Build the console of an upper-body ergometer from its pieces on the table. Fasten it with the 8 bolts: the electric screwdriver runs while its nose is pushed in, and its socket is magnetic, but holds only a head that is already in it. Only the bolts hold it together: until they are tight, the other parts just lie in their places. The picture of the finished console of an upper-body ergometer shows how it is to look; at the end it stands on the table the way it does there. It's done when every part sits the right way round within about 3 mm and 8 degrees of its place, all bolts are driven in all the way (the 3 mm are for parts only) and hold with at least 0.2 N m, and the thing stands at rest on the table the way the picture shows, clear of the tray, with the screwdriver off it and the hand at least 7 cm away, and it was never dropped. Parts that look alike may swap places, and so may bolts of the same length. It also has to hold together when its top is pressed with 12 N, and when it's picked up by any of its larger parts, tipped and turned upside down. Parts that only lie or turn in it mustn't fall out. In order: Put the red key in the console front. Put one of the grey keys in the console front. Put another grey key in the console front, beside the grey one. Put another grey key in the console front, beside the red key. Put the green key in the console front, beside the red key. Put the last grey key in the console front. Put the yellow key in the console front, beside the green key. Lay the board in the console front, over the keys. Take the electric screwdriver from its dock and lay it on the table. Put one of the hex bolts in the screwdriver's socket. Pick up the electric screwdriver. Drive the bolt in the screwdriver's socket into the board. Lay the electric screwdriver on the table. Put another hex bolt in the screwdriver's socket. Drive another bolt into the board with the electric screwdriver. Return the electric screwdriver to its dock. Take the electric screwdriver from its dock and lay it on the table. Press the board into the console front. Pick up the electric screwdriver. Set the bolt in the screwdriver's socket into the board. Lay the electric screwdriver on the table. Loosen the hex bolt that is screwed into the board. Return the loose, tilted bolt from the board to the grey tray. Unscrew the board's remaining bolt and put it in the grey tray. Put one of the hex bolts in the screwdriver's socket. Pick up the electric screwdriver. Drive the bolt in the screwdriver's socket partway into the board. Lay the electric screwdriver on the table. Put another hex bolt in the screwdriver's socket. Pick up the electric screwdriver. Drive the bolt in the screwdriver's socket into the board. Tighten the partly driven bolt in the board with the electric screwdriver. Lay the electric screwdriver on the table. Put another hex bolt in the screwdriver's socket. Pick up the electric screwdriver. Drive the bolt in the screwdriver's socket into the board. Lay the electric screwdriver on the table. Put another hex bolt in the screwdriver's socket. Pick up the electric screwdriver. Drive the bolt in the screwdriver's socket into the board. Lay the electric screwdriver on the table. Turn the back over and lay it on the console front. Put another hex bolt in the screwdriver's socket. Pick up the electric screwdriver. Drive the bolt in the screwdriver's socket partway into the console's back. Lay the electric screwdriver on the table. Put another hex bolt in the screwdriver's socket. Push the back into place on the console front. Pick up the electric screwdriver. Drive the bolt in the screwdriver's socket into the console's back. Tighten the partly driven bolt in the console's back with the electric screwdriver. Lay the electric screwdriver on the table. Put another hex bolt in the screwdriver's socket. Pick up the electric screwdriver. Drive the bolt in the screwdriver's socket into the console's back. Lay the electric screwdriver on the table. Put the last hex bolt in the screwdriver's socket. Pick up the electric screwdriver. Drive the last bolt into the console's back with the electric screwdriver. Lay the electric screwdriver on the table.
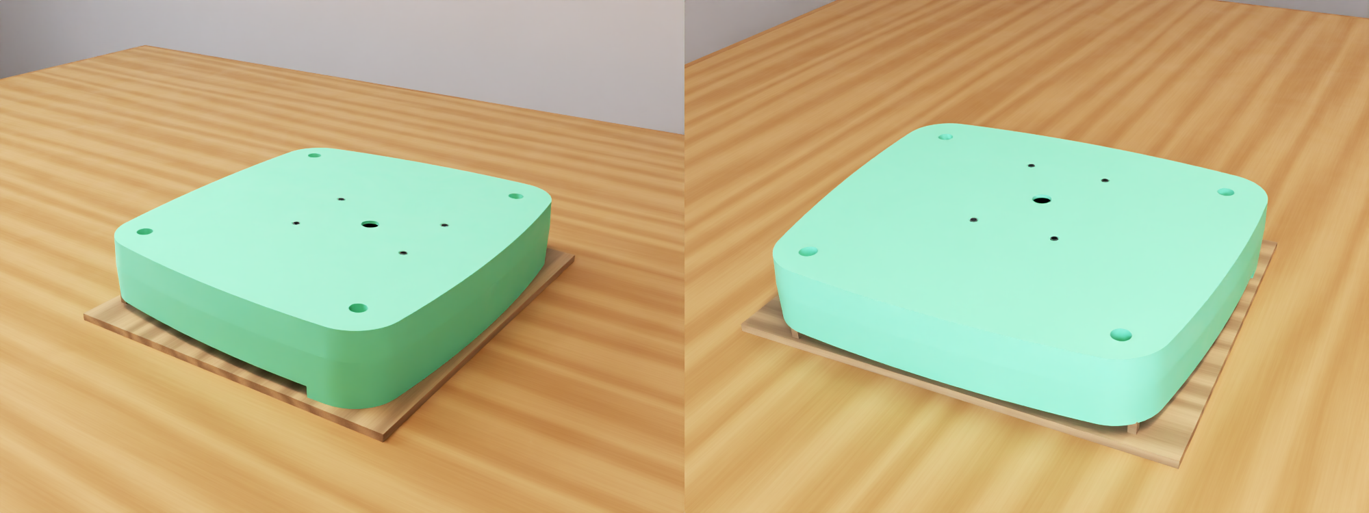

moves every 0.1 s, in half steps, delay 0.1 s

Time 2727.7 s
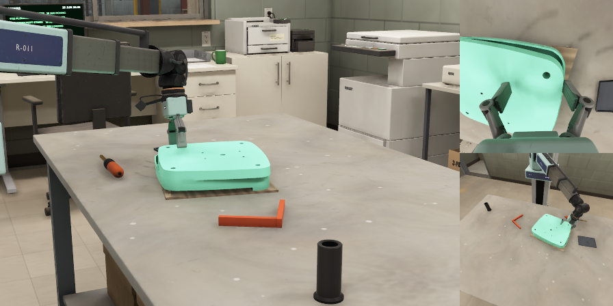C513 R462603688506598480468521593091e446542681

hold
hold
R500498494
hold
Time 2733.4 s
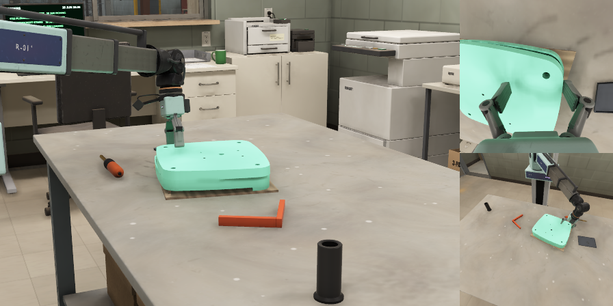C513 R460603688506598480468520593091e445541681

hold
hold
R500498494
hold
hold
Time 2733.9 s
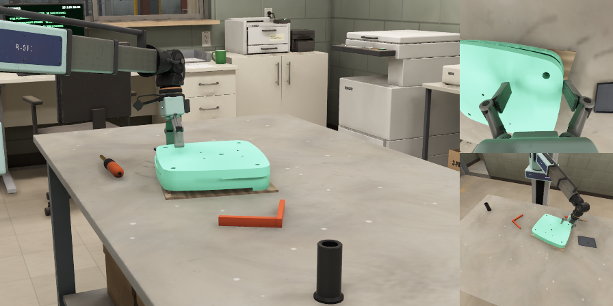C513 R460603688506598480468520593091e445542681

hold
hold
hold
hold
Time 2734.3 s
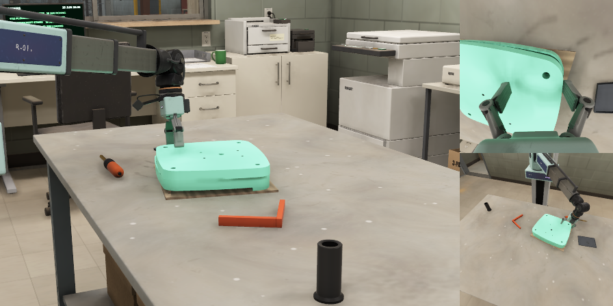C513 R460603688506598480468520593091e445541681

hold
hold
hold
hold
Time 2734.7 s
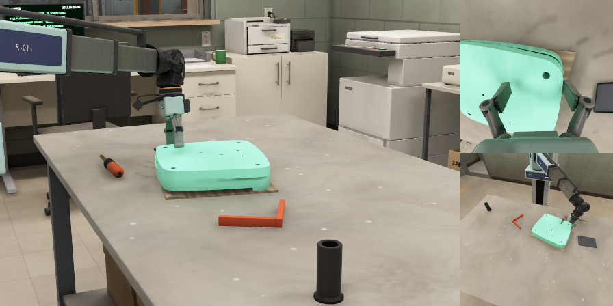C513 R460603688506598480468521593091e445541681

hold
hold
hold
hold
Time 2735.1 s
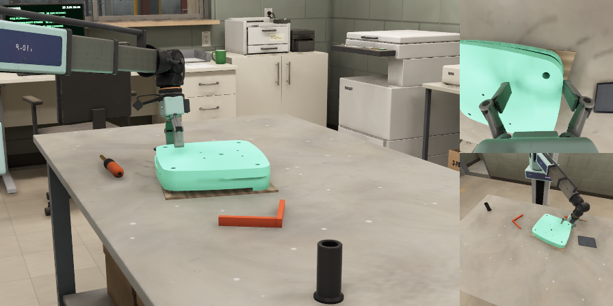C513 R460603688506598480468521593091e445541681

hold
hold
hold
hold
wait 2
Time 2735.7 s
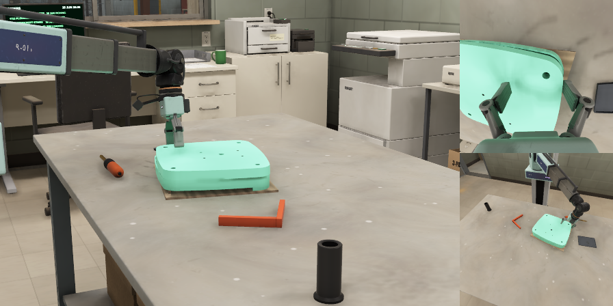C513 R460603688506598480468521593091e445541681

hold
hold
hold
hold
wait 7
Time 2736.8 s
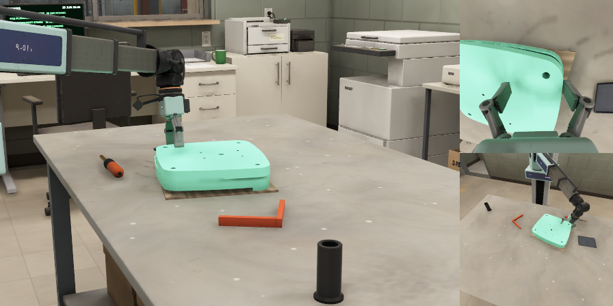C513 R460603688506598480468521593091e445541681

hold
hold
hold
hold
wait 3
